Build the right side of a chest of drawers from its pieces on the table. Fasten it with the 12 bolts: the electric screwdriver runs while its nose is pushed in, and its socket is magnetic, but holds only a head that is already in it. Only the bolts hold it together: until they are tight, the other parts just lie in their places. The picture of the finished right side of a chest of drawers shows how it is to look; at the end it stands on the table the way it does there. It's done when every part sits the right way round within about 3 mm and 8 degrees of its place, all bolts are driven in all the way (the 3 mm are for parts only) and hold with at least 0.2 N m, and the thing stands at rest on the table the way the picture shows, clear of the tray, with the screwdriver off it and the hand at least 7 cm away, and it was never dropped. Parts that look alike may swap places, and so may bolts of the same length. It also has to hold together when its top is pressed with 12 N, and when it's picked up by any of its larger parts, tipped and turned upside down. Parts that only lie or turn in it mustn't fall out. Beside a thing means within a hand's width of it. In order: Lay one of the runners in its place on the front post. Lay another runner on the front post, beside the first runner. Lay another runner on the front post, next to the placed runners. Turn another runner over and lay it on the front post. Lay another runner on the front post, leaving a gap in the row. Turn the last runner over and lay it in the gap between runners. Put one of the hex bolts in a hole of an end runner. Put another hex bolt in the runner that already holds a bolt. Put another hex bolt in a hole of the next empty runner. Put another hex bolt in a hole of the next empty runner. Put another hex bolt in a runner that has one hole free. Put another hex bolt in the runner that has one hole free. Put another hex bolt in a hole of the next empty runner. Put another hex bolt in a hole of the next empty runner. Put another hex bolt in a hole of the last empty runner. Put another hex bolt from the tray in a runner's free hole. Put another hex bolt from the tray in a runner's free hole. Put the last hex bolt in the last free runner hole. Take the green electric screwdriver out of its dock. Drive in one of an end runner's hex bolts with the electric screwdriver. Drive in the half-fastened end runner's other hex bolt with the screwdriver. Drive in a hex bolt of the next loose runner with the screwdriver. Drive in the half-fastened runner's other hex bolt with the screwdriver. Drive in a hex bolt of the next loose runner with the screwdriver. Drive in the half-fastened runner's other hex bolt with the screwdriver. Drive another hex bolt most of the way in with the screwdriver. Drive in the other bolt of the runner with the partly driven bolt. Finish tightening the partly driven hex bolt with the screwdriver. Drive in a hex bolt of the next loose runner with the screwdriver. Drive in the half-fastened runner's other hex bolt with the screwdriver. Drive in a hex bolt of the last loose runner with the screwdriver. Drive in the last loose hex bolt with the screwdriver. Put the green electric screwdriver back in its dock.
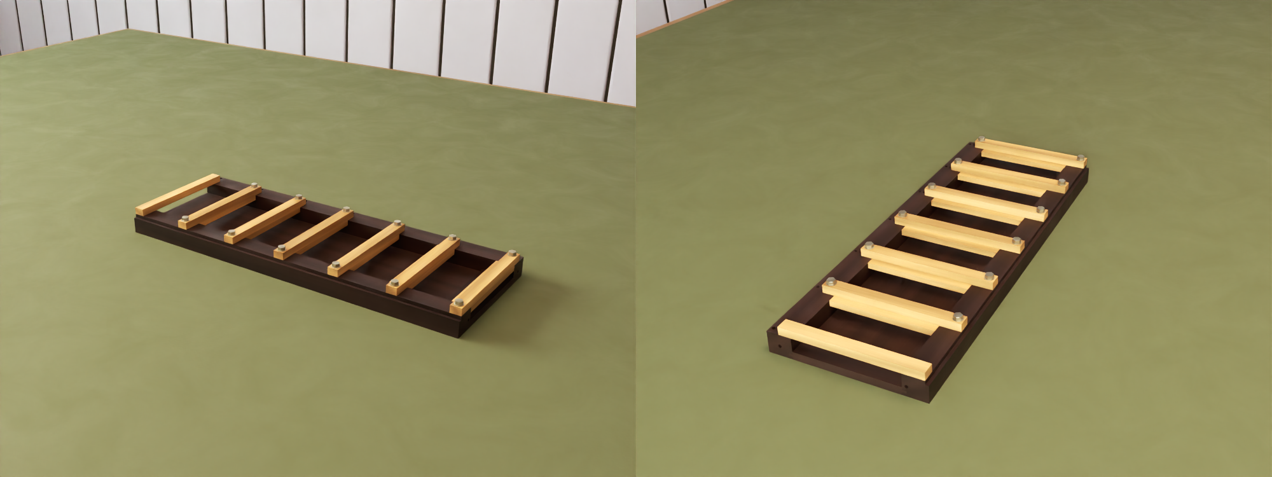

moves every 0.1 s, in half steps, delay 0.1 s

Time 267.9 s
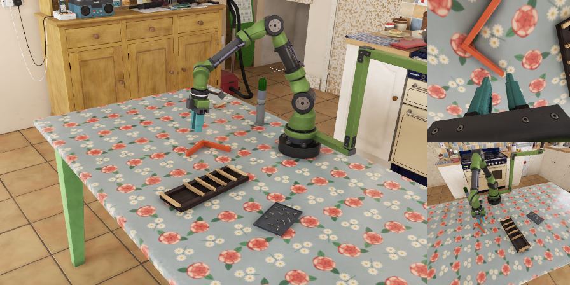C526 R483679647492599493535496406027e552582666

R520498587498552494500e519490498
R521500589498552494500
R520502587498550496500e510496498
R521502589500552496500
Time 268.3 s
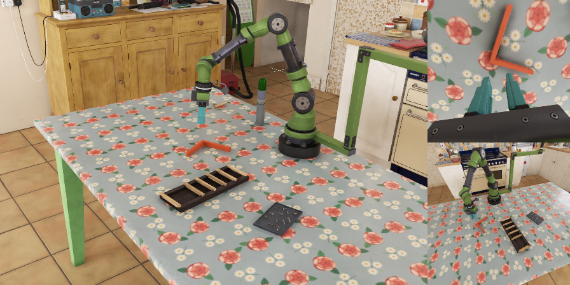C526 R487679666494600494497493400027e556580666

R519500585500552496500
R520500587498552496500e497502508
R517502586498552496500
R516504584500552496500
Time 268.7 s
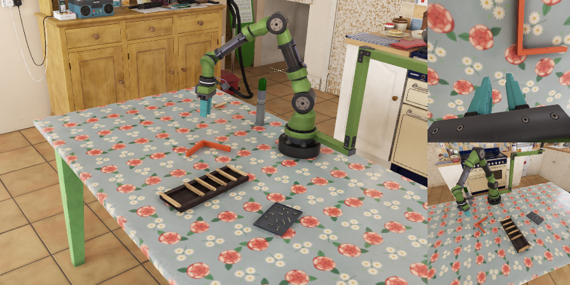C526 R491679685494600495458493409027e557580667

R517504586499552494500e483510512
R518502588498552496500
R519502585498552496500e481512510
R522502586501552497500
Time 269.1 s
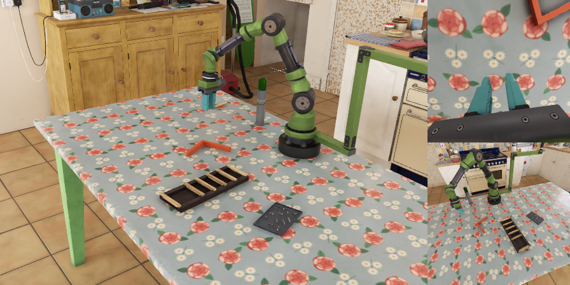C526 R495679704496600496426494433027e554582670

R522506586501552497500e475518517
R522510588501552497500e466524517
R520512587501552497500
R518512588501552497500e458534524
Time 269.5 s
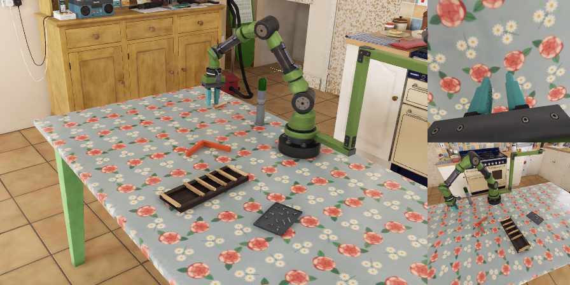C526 R499681723497600497406496466027e548585673

R519512590499552498500
R515512587501552497500e453546529
R518514588501552497500e449554528
R519518585501550497500e448564531
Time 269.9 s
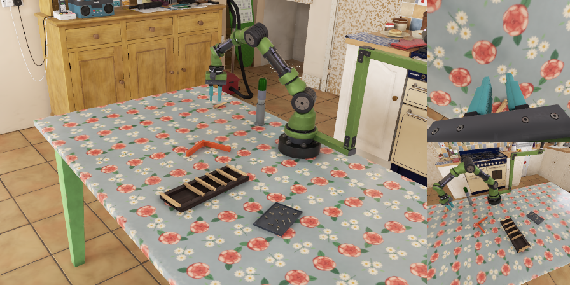C526 R502683740498600498400498500027e539594679

R522520588502552499500e452572536
R522526586502552499500e456580540
R520532583502550499500e464588548
R515536572502542499500e471588545
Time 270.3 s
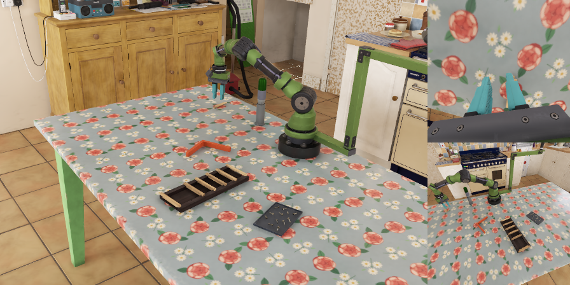C526 R507689761499600499409500542027e528609687

R511540556502532499500e482580538
R506538539502522499500e489560526
R502530521502512499500
R502520510e495522504
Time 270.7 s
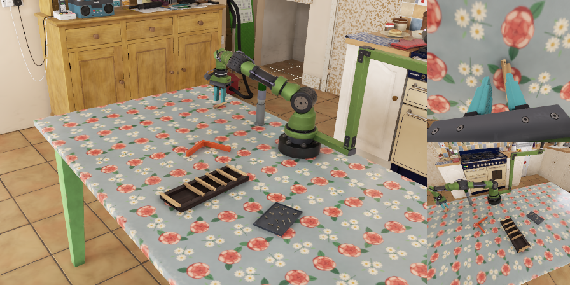C526 R509696772500600500421500561027e524626696

R502514504501502502500
R500508500
hold
hold
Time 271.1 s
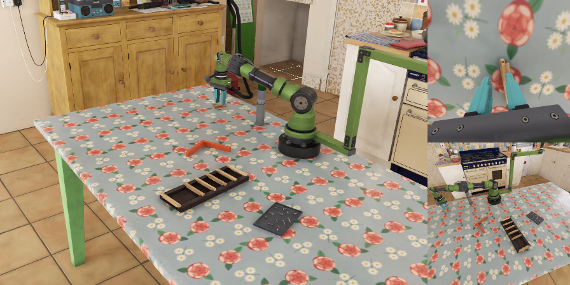C526 R509699772500600500422500563027e523629697

R500500500
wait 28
R502506499
R502512499
R503514497
R506510493
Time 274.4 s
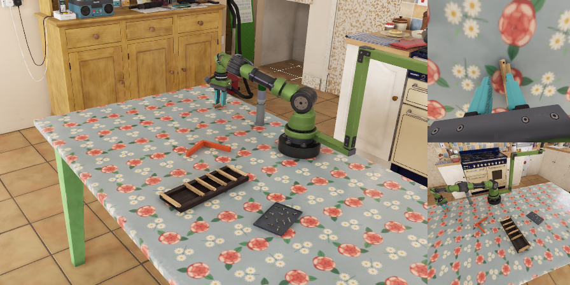C526 R509701772500600500422500562027e523630697

R508506492
R508502492
R509502492
R508502492
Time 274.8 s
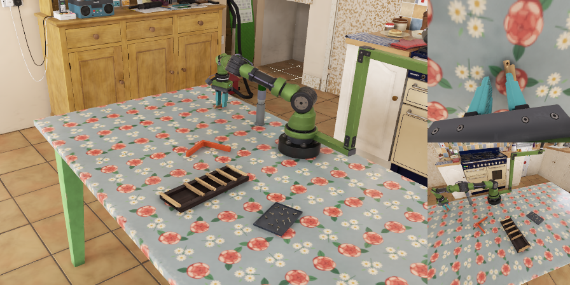C526 R511702770500600500422500562027e523629695

R505496496
R500492500501500497500
R491492504511500489500
R483498505523500482500
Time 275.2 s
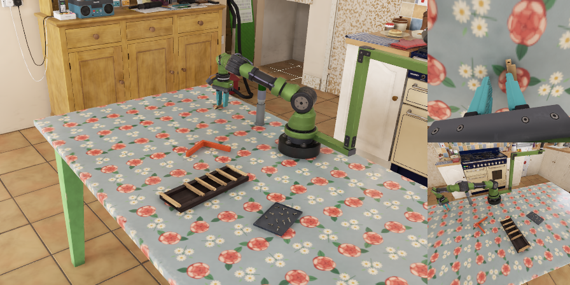C526 R512701770501600501422500563027e522628694

R481500506527500477500
R481500506529500477500
R480498504529500477500
R480498504527500477500
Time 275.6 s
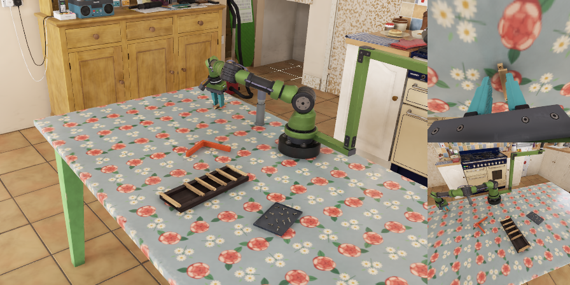C526 R507701771517596522422500562027e516633685

R486498504518500486500
R496498502508500494500
Re498508494
hold
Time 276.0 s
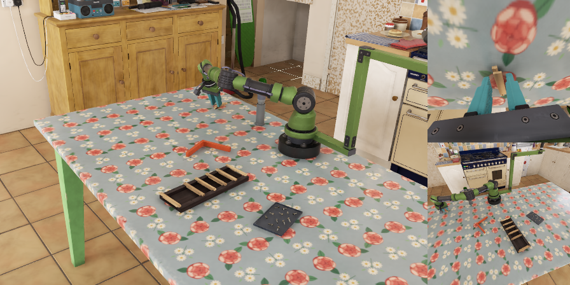C526 R505700772525591532422500562027e513639679

R500502500
hold
hold
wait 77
R500506500
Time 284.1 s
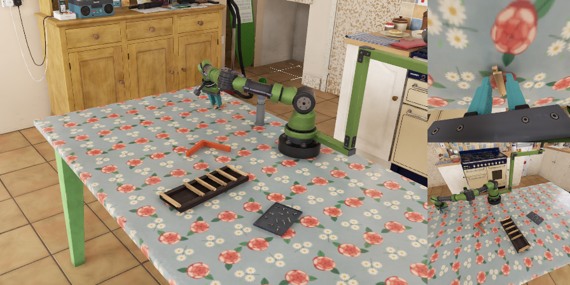C526 R505700772525591532422500563027e513640679

R500512500
R500512500
R500508500
R500506500
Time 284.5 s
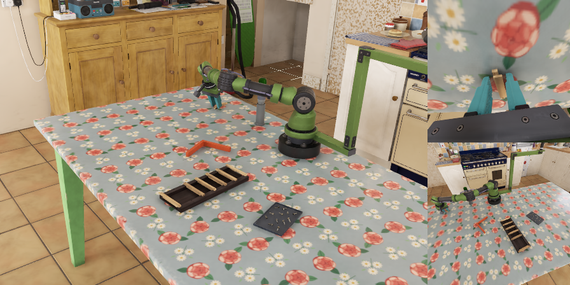C526 R505702772525591532422500563027e513641679

hold
hold
R501500502500500500497
hold
R500500500
